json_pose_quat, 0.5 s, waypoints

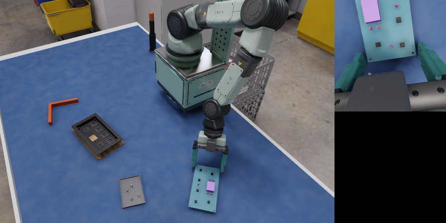R 158 381 788, 29 31 -90, 73 -68 0, 94. Camera 575 795 1602, -37 -62 -69, -86 51 0
{"arm": {"position": [0.158, 0.381, 0.788], "rotation": [0.089, -0.896, -0.387, -0.200], "gripper": 0.094}}

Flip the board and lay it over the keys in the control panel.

{"arm": {"position": [0.158, 0.381, 0.778], "rotation": [0.082, -0.896, -0.389, -0.198]}}
